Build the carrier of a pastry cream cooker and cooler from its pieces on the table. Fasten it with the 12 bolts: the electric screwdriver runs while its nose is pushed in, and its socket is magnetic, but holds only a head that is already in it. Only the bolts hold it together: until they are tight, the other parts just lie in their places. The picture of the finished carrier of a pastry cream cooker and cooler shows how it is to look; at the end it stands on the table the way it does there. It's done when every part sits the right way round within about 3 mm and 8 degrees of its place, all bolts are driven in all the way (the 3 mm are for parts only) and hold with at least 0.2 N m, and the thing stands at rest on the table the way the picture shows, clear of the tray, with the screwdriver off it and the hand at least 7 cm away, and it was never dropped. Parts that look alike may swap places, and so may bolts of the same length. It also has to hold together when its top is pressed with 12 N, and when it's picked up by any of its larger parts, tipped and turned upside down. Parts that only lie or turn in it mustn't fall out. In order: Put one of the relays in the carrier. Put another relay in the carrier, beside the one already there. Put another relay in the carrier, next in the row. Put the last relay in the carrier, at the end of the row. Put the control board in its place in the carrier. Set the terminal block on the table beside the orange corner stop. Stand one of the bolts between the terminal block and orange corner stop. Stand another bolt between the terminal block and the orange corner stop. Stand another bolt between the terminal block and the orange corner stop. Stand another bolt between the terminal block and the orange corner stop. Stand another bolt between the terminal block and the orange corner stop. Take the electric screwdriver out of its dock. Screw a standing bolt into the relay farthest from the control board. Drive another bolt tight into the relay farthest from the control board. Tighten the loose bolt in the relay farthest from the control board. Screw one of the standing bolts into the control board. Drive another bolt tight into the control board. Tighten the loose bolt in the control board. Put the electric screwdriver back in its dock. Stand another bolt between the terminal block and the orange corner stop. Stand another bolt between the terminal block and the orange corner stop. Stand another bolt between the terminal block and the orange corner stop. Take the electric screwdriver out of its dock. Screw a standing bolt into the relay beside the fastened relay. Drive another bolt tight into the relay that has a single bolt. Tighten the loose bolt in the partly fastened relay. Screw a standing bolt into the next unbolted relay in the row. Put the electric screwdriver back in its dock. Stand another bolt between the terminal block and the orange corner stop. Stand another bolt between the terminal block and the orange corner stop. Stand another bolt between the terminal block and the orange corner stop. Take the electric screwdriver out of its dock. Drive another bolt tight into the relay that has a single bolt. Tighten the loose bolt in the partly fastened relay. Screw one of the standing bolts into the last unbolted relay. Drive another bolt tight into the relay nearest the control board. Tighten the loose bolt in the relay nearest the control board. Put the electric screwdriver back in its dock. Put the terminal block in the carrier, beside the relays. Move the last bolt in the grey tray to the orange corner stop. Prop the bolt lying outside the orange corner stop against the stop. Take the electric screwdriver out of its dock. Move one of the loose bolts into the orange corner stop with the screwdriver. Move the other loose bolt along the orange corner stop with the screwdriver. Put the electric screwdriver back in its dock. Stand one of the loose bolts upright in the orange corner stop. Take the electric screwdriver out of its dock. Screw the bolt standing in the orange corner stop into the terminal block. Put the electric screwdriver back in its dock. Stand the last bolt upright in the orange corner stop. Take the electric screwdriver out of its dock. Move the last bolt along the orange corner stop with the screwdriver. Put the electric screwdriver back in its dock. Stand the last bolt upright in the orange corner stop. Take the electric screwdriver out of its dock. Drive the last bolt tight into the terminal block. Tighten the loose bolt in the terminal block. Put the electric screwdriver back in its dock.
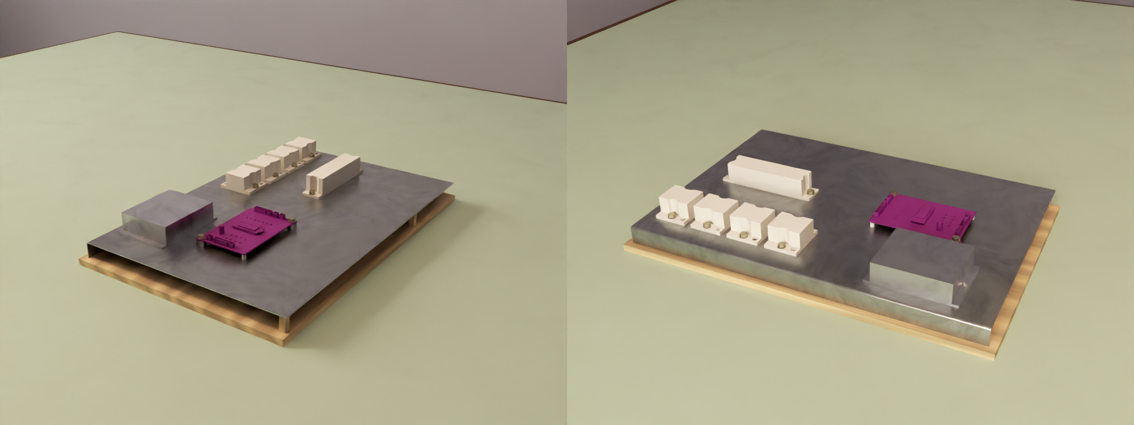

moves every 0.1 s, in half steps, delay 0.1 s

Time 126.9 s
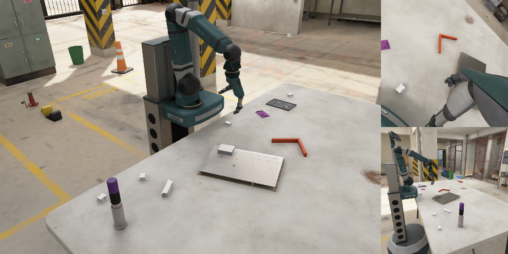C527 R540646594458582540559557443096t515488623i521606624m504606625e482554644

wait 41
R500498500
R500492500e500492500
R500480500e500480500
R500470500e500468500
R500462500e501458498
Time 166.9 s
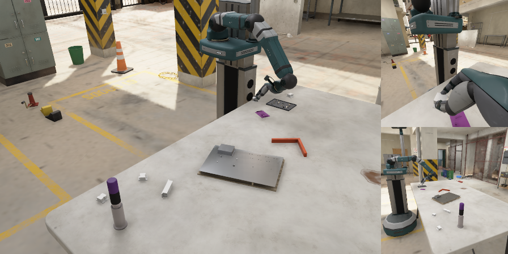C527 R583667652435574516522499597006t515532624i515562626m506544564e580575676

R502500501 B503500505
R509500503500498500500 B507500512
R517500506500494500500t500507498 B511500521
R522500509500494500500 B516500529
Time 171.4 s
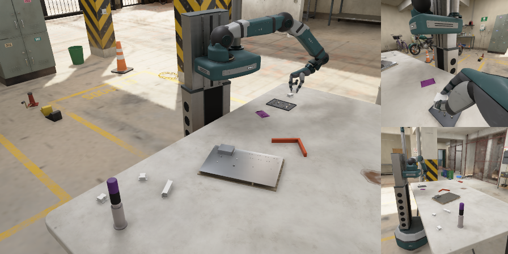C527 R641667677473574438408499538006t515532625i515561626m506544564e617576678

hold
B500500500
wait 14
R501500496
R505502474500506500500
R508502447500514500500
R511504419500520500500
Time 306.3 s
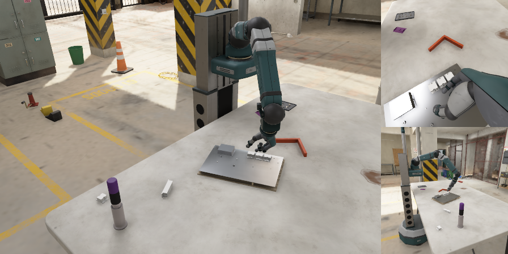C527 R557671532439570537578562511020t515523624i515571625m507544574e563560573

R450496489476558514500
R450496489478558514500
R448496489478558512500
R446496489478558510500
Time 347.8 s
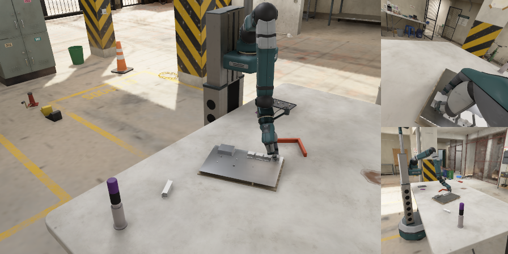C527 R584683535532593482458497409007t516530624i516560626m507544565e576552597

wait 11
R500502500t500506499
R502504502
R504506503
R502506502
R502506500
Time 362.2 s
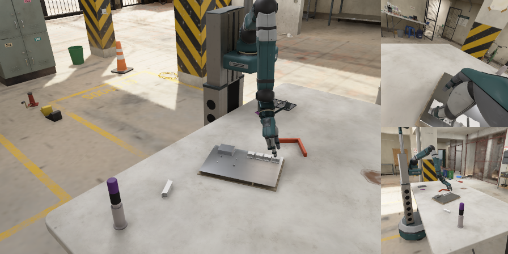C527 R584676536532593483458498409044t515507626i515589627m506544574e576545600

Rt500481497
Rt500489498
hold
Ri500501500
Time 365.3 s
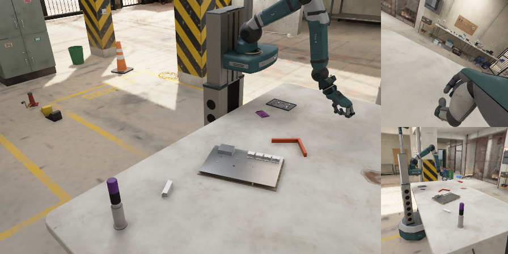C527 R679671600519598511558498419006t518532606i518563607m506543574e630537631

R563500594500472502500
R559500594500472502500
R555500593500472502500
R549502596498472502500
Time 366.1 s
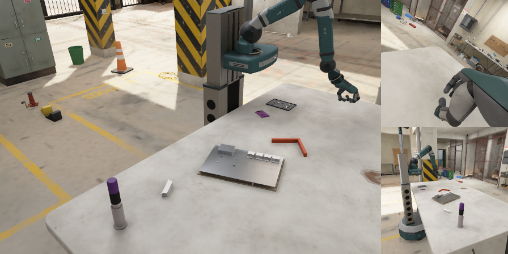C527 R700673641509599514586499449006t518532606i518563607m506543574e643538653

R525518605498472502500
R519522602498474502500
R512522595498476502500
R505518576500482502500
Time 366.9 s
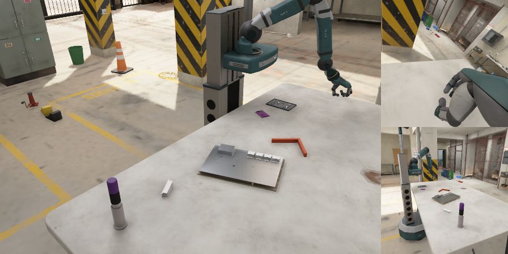C527 R704679669504599513596500474006t518532606i518563607m506543574e649543668

hold
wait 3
B500500498
R499500492500502500500 B500500489
R498500475500506500500 B500500476
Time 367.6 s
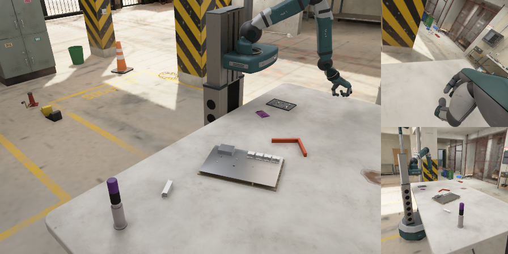C527 R704679669504599513596500473006t518532606i518563607m506543574e649543668

R493500463500508500500 B500500470
R493500471500506500500 B500500477
R500498500500500500500 B498500489
R505500520500496500500 B493500491
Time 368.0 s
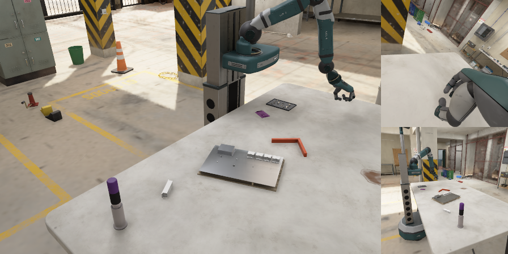C527 R701679653505599513593500462006t518532606i518563607m506543574e647543659

B484500483
R495498490500502500500 B475501471
R489498469500506500500 B466501460
R487498462498508500500 B459502452
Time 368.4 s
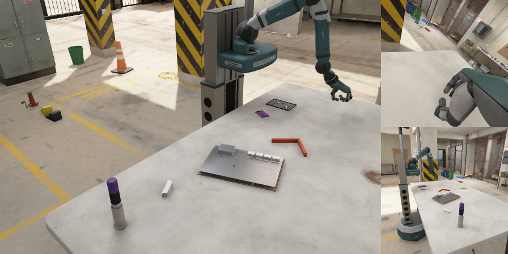C527 R695679652506599512591500458006t518532606i518563607m506543574e641543660

R483500462498508500500 B452502443
R482498463500508500500 B446503436
R481498466500508500500 B441504430
R482498472500506500500 B437504426
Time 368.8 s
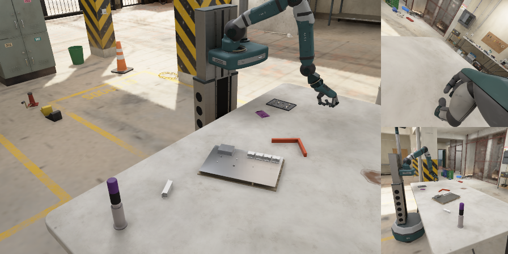C527 R666679636508599510577500436006t518532606i518563607m506543574e613542658

R485500479500506500500 B434505424
R486500487 B433505421
R489500491498502501500 B434505422
B435505424
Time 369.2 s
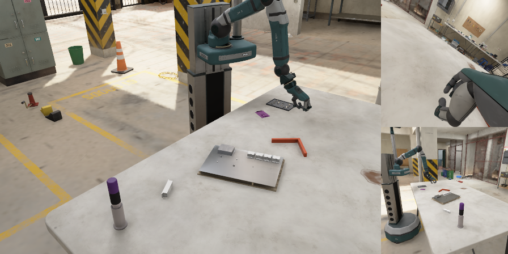C527 R629679632511599507557500418006t518532606i518563607m506543574e585542668

R502502499500500500500 B436505426
R507500505 B440504431
R514500508500496500500 B446503437
R520502508500494500500 B451503443
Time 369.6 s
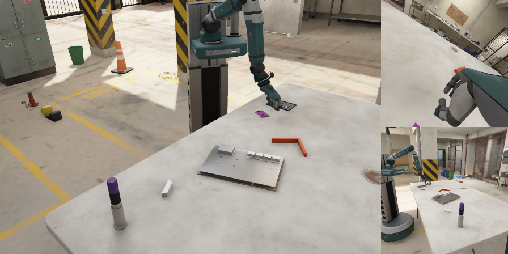C527 R602679638512599505539500408006t518532606i518563607m506543574e568543680

R523500510 B457503449
R527498514500494500500 B465502459
R536500516500492500500 B473501470
R542502517500490500500 B482501481
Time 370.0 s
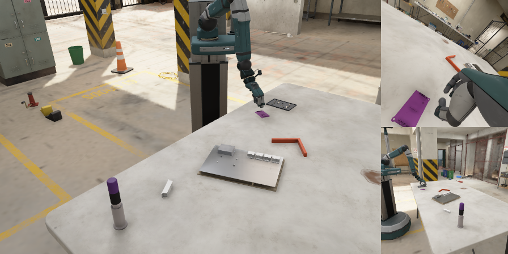C527 R586679649513599503528500404006t518532606i518563607m506543574e557543695

R543502519500490500500 B491501489
R539502518501492499500
R531500513501494499500
R521500509500496500500
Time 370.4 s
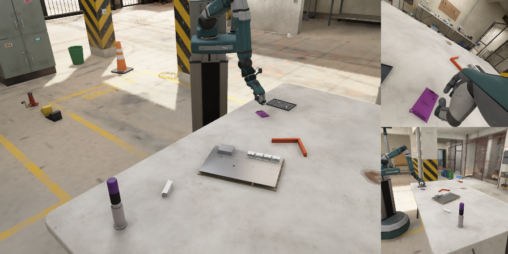C527 R591679656513599504532500405006t518532606i518563607m506543574e560543701

R512498508
R504500504500498500500
R503500500
R503500500
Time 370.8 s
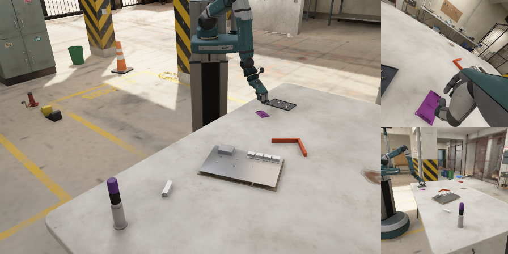C527 R593679657513599504534500406006t518532606i518563607m506543574e561543702

R503500503
hold
hold
hold
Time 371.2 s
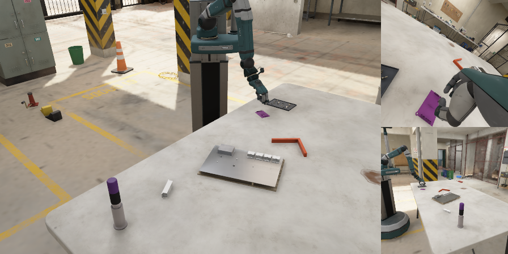C527 R594679657513599504534500406006t518532606i518563607m506543574e561543702

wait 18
R501508499
R503528497
R506544497
R507554498
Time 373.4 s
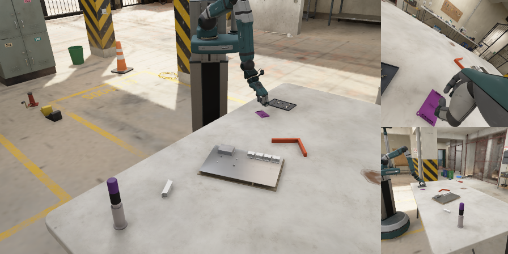C527 R594685657513599505534500406006t518532606i518563607m506543574e563548700

R506550500500500500500
R501540501
R500530500500500500500
R500522500
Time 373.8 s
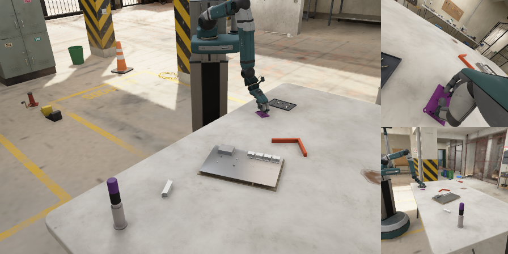C527 R595693657513599505534500406006t518532606i518563607m506543574e565555697

R500516500
R499510501
hold
Ri500500501
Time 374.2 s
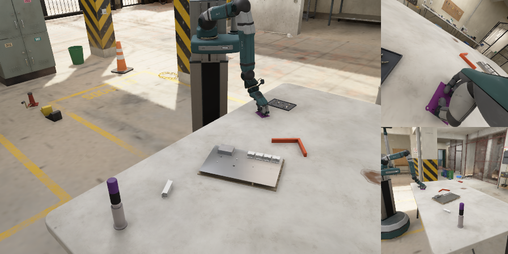C527 R595696657513599505534500406006t518532606i518563608m506543574e565558696

R500502500
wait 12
Ri499500500
hold
hold
hold
hold
Rt500505500i500496500
Ri501495500
hold
Ri501495500
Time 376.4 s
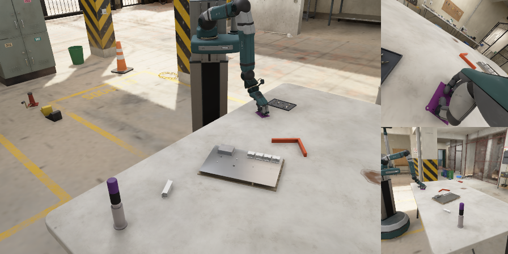C527 R595696657513599505534500406002t518535606i518560608m506543574e565558696

Rt500497500i501495500
Rt500498499i500499499
Rt500501498i500498498m500500498
Ri500499498m500500497
Rt500504499i500497499
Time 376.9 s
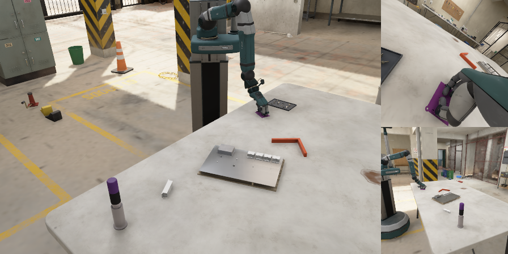C527 R595696657513599505534500406001t518534606i519556607m506543573e565558696

Rm500500497
Rm500500497
Ri501496498m500500497
Rm500500497
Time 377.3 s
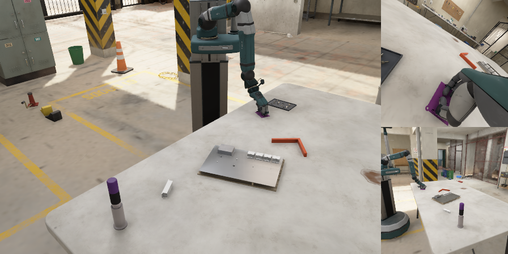C527 R595696657513599505534500406001t518534606i519556608m506543570e565558696

Rm500500497
Rm500500497
hold
Rm500501498
hold
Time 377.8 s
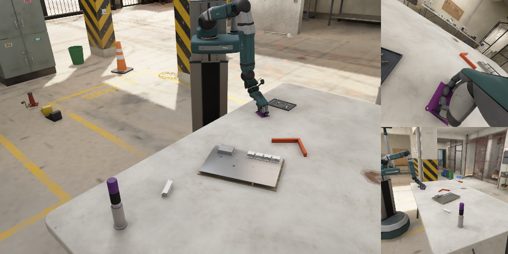C527 R595696657513599505534500406001t518534606i519556608m506544565e565558696

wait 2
Ri500497498
R500498500t500502499i500497499
R500494500i500498499m500500501
R500492500m500500502
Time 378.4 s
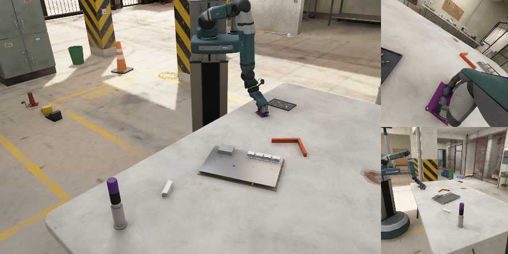C527 R595696657513599505534500406001t518534606i519556608m506544565e565558696

R499490499m500499503
R499488499t500501499m500499503
R499486501m500500503
R499484501
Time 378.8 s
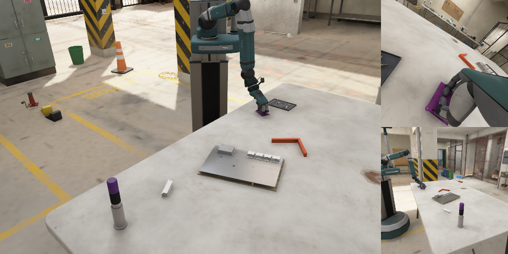C527 R595693657513599505534500406001t518534606i519556608m506543568e565556697

R500482500i500499499m500500502
R500488500
hold
Rt500501500m500500501
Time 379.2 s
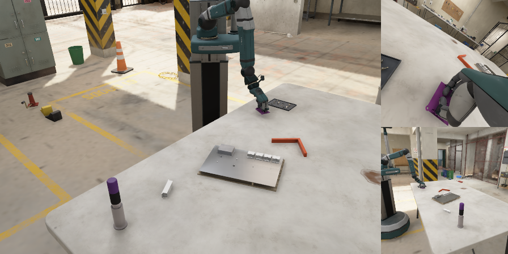C527 R595691657513599505534500406001t518534606i519556608m507543570e564553698

hold
hold
hold
hold
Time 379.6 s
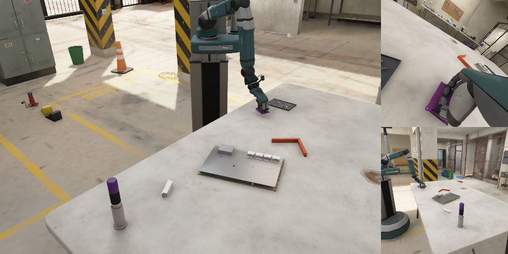C527 R595691657513599505534500406001t518534607i519556608m507543570e564553698

hold
hold
Rm500500501
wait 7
R500498500
R503490503500492506500
R507482507500484511500
R512486511502476518500
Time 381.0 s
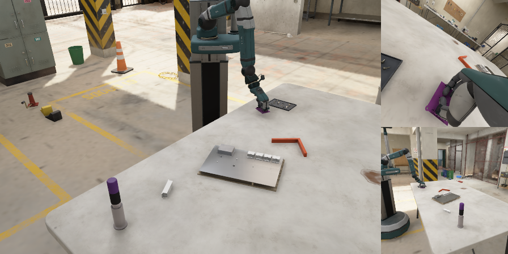C527 R595689657509599505539502408001t518534607i519556608m507543571e564551699

R513492512503468523500
R513494512502464524500
R513494515502464524500
R513492518503462523500
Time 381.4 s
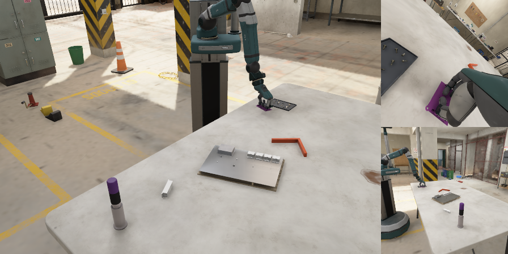C527 R597687660492599507558510419001t518534607i519556608m507543571e566549701

R512492517503462523500
R512494517503462523500
R512494517505462521500
R512494517505462521500
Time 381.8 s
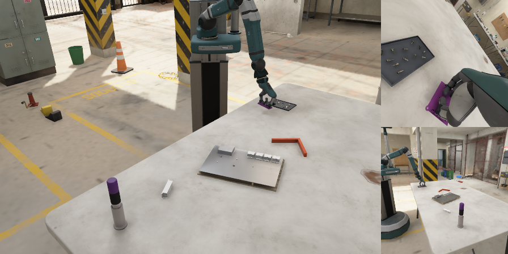C527 R599686663473596504576524439001t518534607i519556608m507543571e568547704

R513494518503460520500
R513492518505460518500
R510494518505460518500
R512494517506460517500
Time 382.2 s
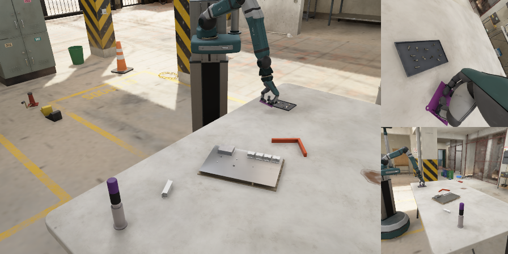C527 R601684667458591495587539468001t518534607i519556608m507543571e572546707

R512494517506460517500
R512494517506460517500
R509494517507460515500
R509494517506460514500
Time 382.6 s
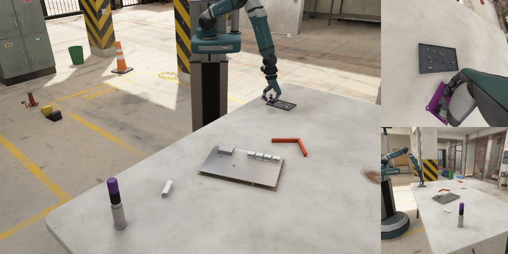C527 R603683670450585485586550498001t518534607i519556608m507543571e575547709

R510494518507460513500
R510494518509460514500
R509494517509458514500
R507494515509458511500
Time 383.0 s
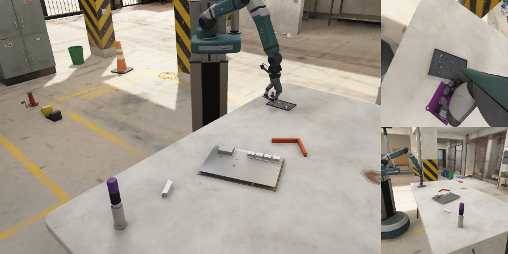C527 R605681674448581473577558527001t518534607i519556608m507543571e577548711

R507494515509460511500
R508494518512460511500
R509492517512458511500
R509492517512458511500
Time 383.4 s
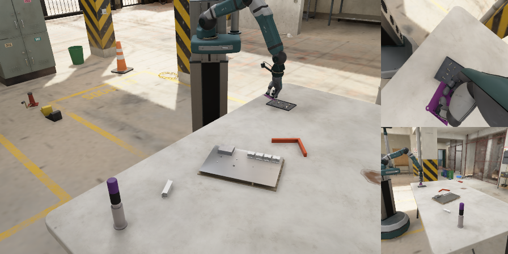C527 R607680677451580465562561550001t518534607i519556608m507543571e579548713

R509494514513460510500t500501499
R509494514513460510500
R507492515514460508500
R506492517514460508500
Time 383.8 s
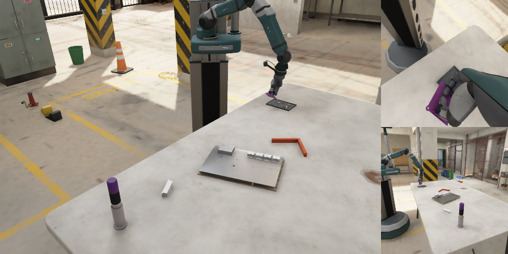C527 R609678680459580457535557574001t518534606i519556608m507543571e583550715

R507492515516460507500
R507492515516460507500
R507492515517460505500
R509494514517460505500
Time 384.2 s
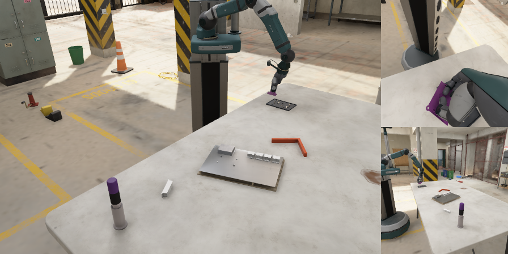C527 R611677683467583456511550586001t518534606i519556608m507543571e584551716

R507494513520460505500
R507494513520462505500
R507492515520462505500
R509492514521462504500
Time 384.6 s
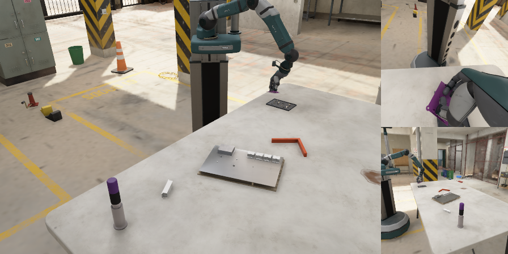C527 R613675686478589461478535591001t518534606i519556608m507543571e587554718

R510492512521462504500
R510492512523464502500
R509492514523464502500
R509492514524464501500
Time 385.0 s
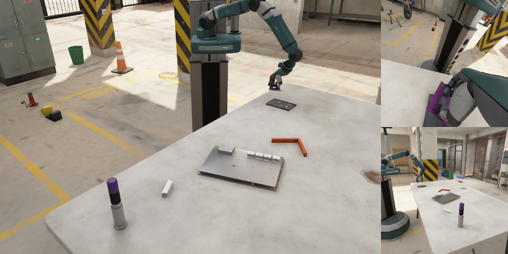C527 R616674690486595472452519586001t518534606i519556608m507543571e589557718

R509492514524466501500
R507494513523472502500
R505494510518476501500
R504494507514482500500
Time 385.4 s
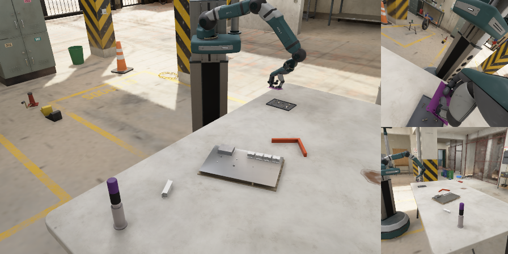C527 R617672693490598484436506576001t518534606i519556608m507543571e590559719

R503496506511488500500
R503498503507492501500
hold
R500500500500500500500
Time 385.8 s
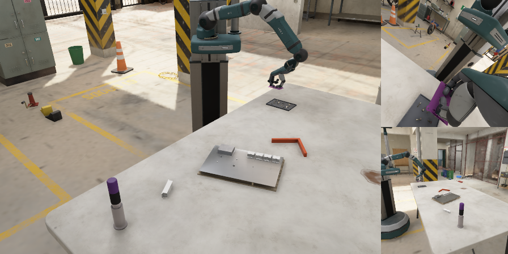C527 R618672694491599490429501571001t518534606i519556608m507543571e591561719

hold
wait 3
B502500500
B511500500
B521500499
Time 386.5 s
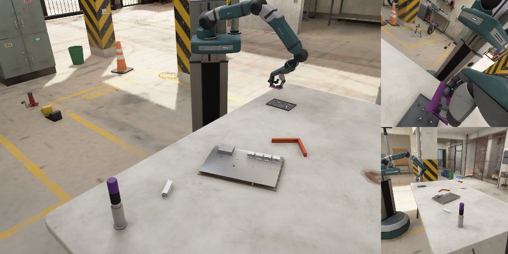C527 R619672694491599490428501570001t518534606i519556608m507543571e592561718

R496500493500502500500 B523500492
R489500486500504500500 B515499487
R487498490500504500500 B507499487
R491498497 B508499489
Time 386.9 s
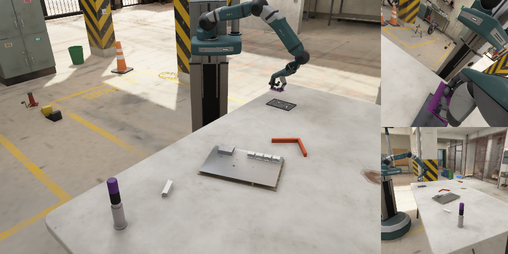C527 R616672683491599490431501572001t518534606i519556608m507543571e590561709

B515499488
R498502493 B523499481
R488502486500504500500 B531499472
R481500483500506500500 B537498464
